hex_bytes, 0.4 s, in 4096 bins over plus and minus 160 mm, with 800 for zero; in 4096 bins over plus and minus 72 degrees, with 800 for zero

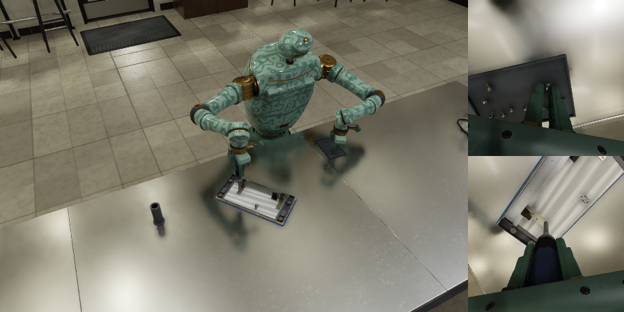R 0 1032 1009, 0 100 0, 43 0 -90, 30. L 482 1176 1283, 0 100 1, -12 1 -99, 9. Base. Camera 1192, -2 68 73, 100 2 0

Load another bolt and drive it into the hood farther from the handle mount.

7FD7FB833800800800FFF7FA80280D800800800FF9800800800
